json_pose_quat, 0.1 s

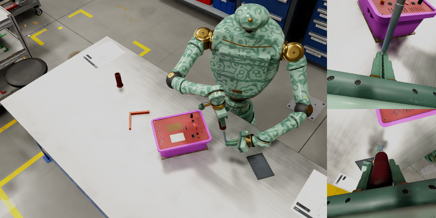R 479 -37 263, -1 22 -98, -87 -49 -10, 35. L 480 14 83, 0 -84 -54, -100 0 0, 2. Base. Camera 1463 47 1521, -60 -24 -76, -31 95 -6
{"right": {"position": [0.479, -0.037, 0.263], "rotation": [0.093, -0.861, 0.496, 0.057], "gripper": 0.035}, "left": {"position": [0.480, 0.014, 0.083], "rotation": [0.340, 0.620, -0.621, 0.339], "gripper": 0.002}, "base": [0.000, 0.000, 0.000]}

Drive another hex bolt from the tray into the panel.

{"right": {"position": [0.480, -0.037, 0.264], "gripper": 0.022}, "left": {"position": [0.480, 0.013, 0.083], "gripper": 0.000}}
